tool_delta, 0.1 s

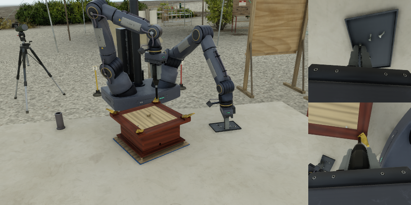R -3 365 1283, 0 100 0, -72 0 70, 31. L 368 640 1226, 10 99 0, 6 0 100, 5. Base. Camera 659, -1 37 93, 100 3 0

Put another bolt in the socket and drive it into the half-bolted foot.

R500500501500500500490 L507499499500500500502 B500500500
